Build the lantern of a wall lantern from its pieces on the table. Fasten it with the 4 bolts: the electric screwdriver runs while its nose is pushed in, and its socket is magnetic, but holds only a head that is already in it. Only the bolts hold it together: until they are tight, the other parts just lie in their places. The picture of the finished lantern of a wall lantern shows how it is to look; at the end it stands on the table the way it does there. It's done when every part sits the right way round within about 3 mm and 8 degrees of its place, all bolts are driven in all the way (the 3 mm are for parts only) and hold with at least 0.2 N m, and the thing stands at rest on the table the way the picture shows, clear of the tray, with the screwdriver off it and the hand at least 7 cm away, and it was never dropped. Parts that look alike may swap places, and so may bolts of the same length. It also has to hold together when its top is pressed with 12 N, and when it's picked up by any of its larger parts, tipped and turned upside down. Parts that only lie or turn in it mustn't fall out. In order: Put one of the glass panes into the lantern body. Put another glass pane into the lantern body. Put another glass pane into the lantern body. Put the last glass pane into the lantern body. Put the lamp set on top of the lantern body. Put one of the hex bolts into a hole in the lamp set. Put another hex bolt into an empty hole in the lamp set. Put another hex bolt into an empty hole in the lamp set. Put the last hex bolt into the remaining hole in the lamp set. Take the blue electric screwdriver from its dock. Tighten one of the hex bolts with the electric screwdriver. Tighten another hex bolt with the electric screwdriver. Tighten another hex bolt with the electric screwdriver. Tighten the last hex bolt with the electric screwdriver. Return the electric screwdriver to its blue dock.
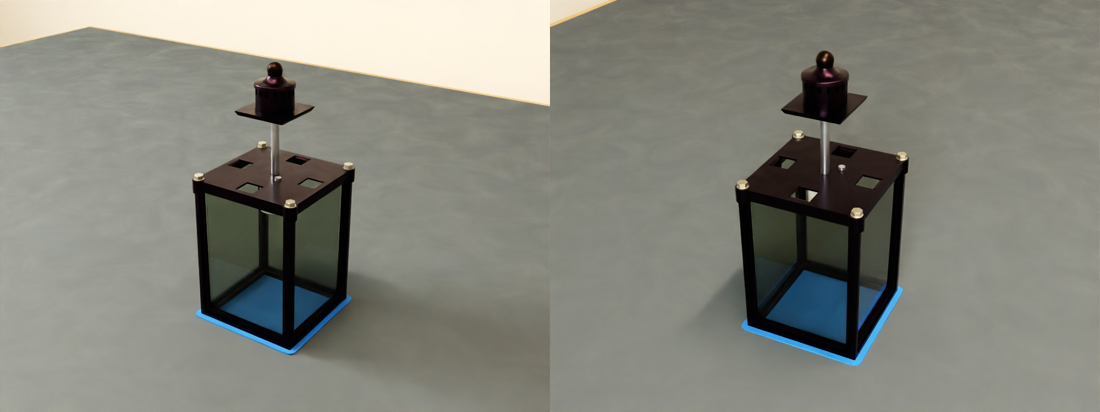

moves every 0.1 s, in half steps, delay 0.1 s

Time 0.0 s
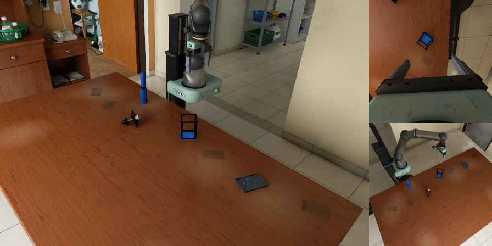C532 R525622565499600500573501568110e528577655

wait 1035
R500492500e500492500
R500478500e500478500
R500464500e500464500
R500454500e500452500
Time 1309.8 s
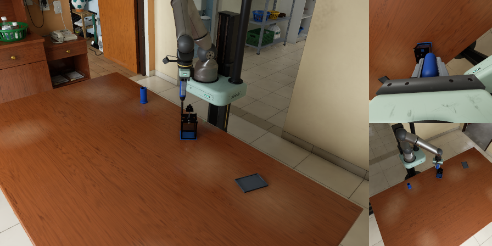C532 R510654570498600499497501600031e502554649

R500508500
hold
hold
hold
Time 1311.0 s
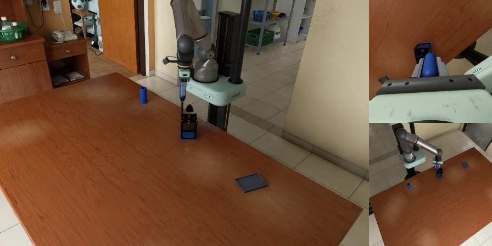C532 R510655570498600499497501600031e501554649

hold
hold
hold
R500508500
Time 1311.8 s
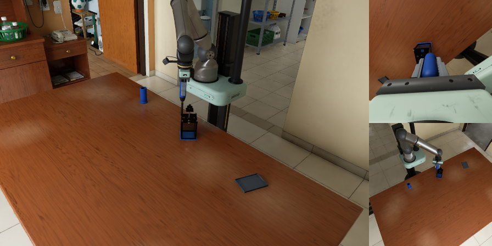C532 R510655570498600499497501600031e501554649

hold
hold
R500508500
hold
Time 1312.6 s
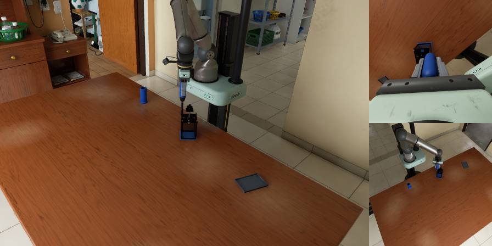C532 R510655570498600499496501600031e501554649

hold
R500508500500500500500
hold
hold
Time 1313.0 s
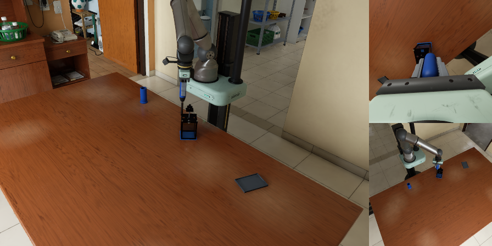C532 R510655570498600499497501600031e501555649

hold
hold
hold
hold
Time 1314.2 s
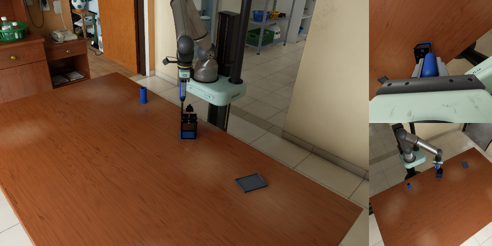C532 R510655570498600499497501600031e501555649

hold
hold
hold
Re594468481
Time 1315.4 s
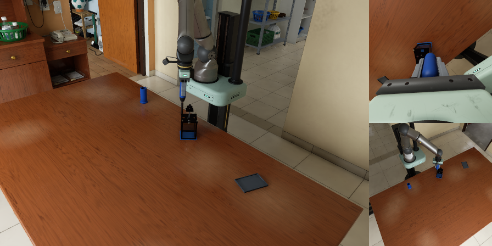C532 R510655570498600499497501600031e513550647

hold
R500506500
R500502500
R500498500
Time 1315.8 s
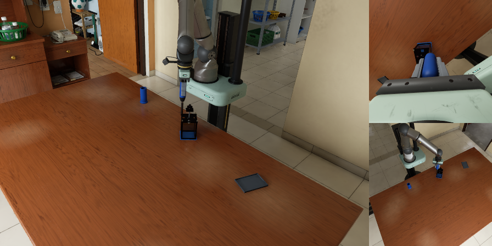C532 R510655570498600499497501600031e513550647

hold
hold
hold
hold
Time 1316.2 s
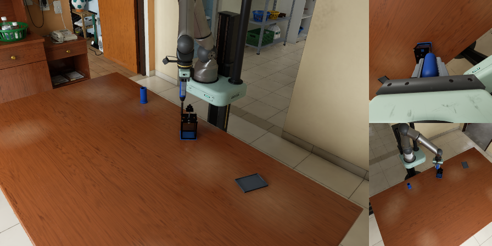C532 R510655570498600499497501600031e513550647

hold
hold
hold
hold
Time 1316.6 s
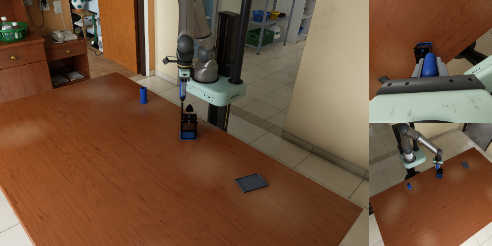C532 R510655570498600499497501600031e513550647

hold
R500506500
hold
R500506500
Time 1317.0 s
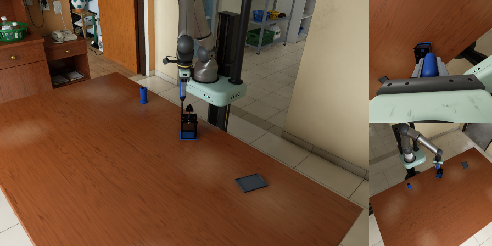C532 R510655570498600499496501600031e513550647

hold
R500508500
hold
hold
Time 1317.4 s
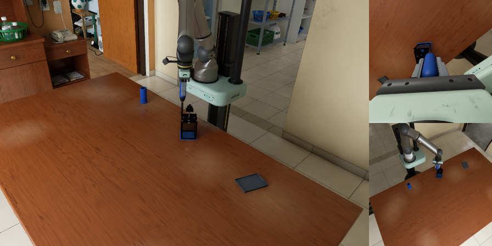C532 R510655570498600499497501600031e513550647

hold
hold
hold
hold
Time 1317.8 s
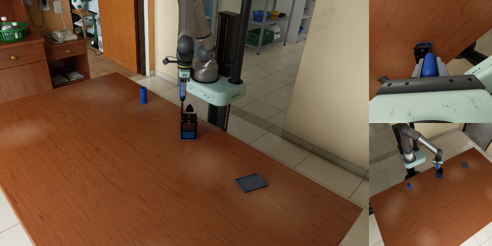C532 R510655570498600499497501600031e513550647

R500508502
hold
R500506500
hold
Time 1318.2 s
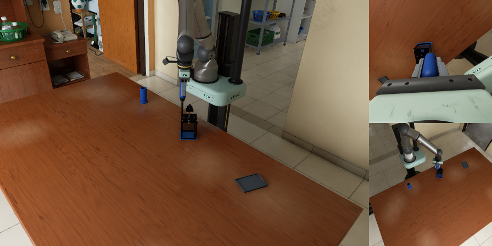C532 R510655570498600499497501600031e513550647

hold
hold
Re513496495
hold
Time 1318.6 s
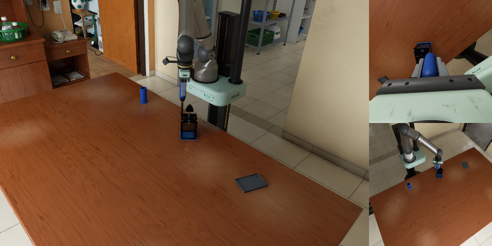C532 R510655570498600499497501600031e514550646

hold
hold
hold
hold
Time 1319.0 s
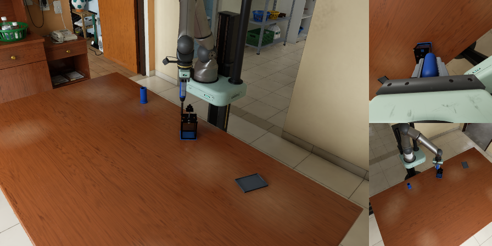C532 R510655570498600499497501600031e515550646

hold
hold
hold
hold
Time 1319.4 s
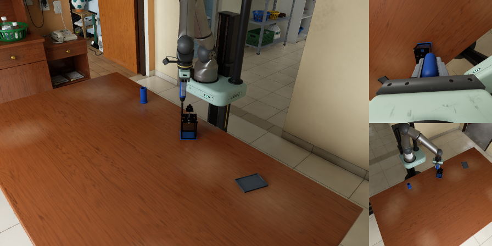C532 R510655570498600499497501600031e515550646

hold
hold
hold
hold
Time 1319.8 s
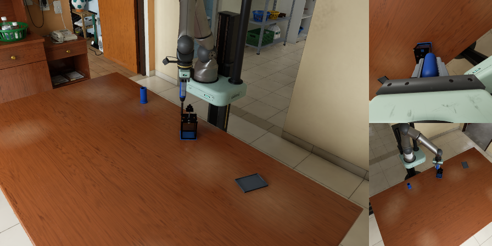C532 R510655570498600499497501600031e515550646

hold
hold
hold
hold
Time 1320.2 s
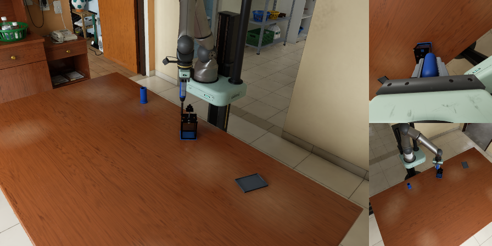C532 R510655570498600499497501600031e515550646

hold
hold
hold
hold
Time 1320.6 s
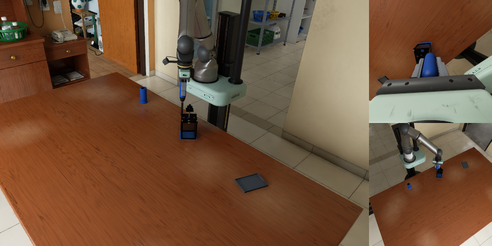C532 R510655570498600499497501600031e515550646

hold
hold
hold
hold
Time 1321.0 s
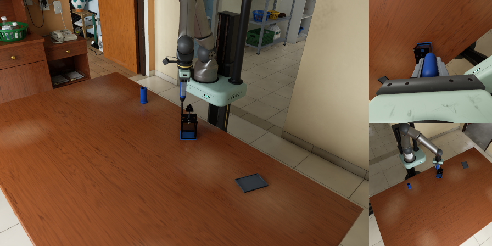C532 R510655570498600499497501600031e515550646

hold
hold
hold
hold
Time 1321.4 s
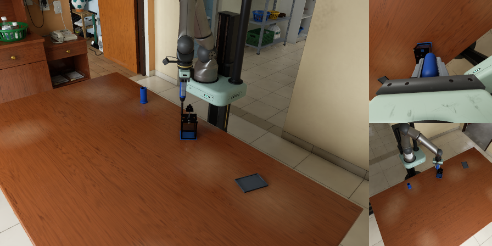C532 R510655570498600499497501600031e515550646

hold
hold
hold
hold
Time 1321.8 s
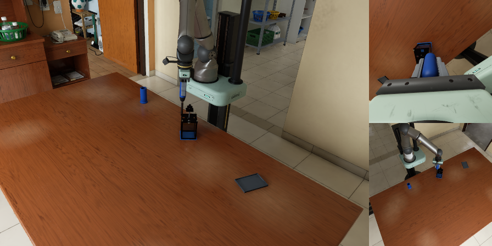C532 R510655570498600499497501600031e515550646

hold
hold
hold
hold
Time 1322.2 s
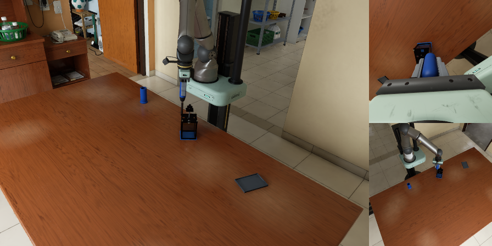C532 R510655570498600499497501600031e515550646

hold
hold
hold
hold
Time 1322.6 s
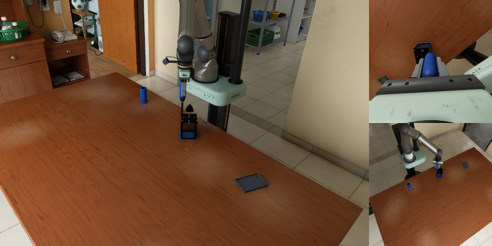C532 R510655570498600499497501600031e515550646

hold
hold
hold
hold
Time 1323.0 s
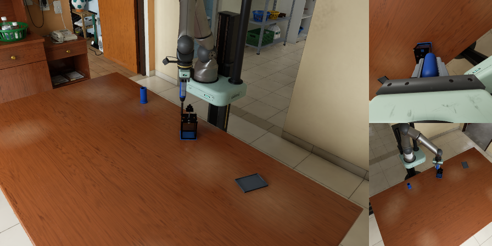C532 R510655570498600499497501600031e515550646

hold
hold
hold
hold
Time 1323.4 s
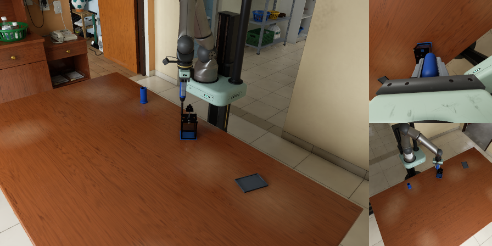C532 R510655570498600499497501600031e515550646

hold
hold
hold
hold
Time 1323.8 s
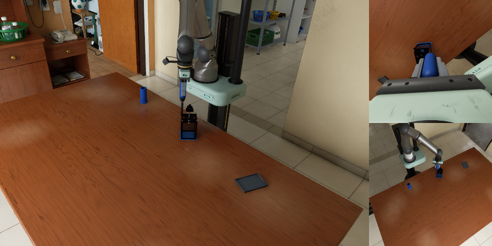C532 R510655570498600499497501600031e515550646

hold
hold
hold
hold
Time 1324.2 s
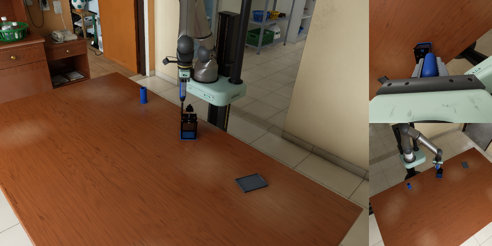C532 R510655570498600499497501600031e515550646

hold
hold
hold
hold
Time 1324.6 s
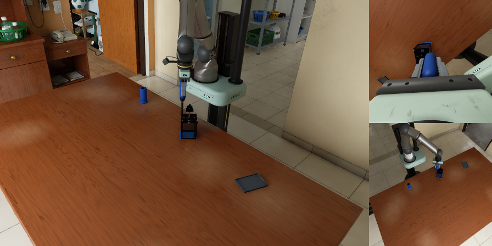C532 R510655570498600499497501600031e515550646

hold
hold
hold
hold
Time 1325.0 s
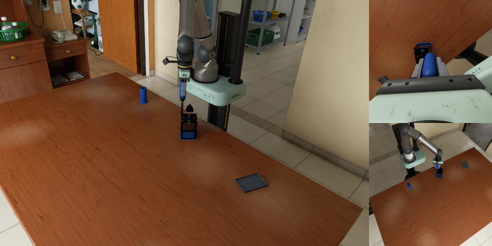C532 R510655570498600499497501600031e515550646

hold
hold
hold
hold
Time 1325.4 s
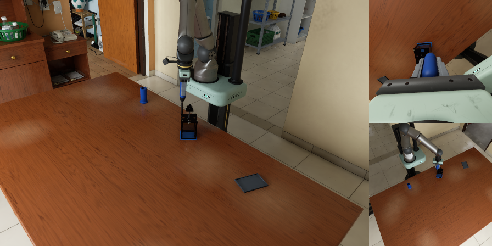C532 R510655570498600499497501600031e515550646

hold
hold
hold
hold
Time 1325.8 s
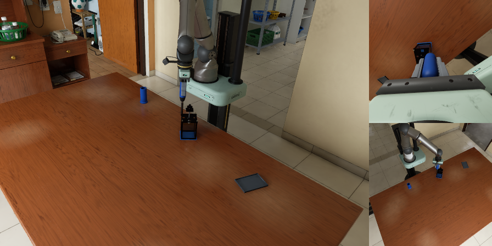C532 R510655570498600499497501600031e515550646

hold
hold
hold
hold
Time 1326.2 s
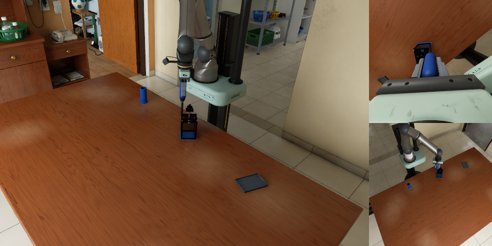C532 R510655570498600499497501600031e515550646

hold
R504506501499500504500
R516506501499500516500
R526506501501500527500
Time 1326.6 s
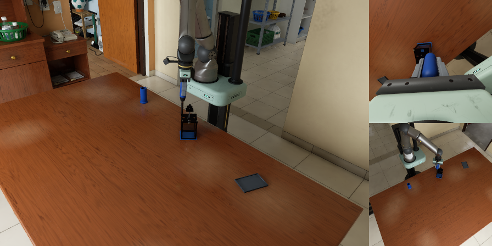C532 R512655570489599498496501600031e518549646

R528506502500500531500
R528508504500500529500
R528508502500500529500
R528510502500500531500
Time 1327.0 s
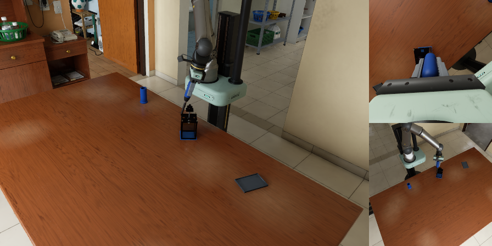C532 R518656570468595498496501600031e526548643

R528510502500500529500
R522504503499500522500
R512496502500500510500
R502486502500502498500
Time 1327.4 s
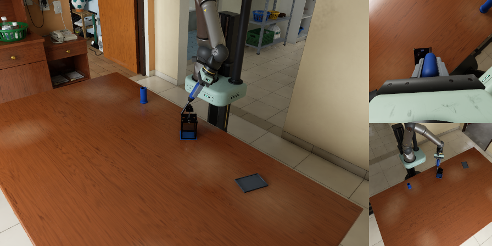C532 R523657571453588498496501600031e530548639

R494476499502500482500
R495472497502500472500
R502478498501500467500
R515486499501500467500
